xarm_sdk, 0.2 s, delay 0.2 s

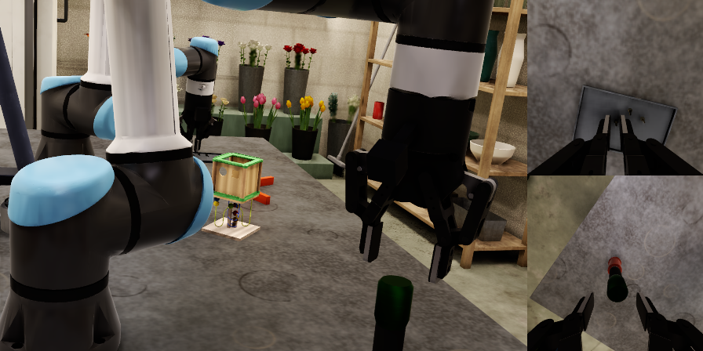R 370 -684 231, 0 0 -100, -64 77 0, 59. L 407 557 42, -2 11 -99, 100 8 -1, 12. Camera 67 -1169 439, 30 92 -26, 95 -28 10
right.set_servo_cartesian([370.3, -684.5, 231.0, 179.8, 0.1, -140.0])
right.set_gripper_position(583)
left.set_servo_cartesian([406.9, 557.4, 41.7, -179.3, -6.2, 94.5])
left.set_gripper_position(123)

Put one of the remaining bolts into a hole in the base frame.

right.set_servo_cartesian([370.4, -684.5, 231.3, 179.8, 0.1, -140.0])
left.set_servo_cartesian([407.2, 560.4, 31.0, -179.3, -6.3, 94.5])
left.set_gripper_position(119)
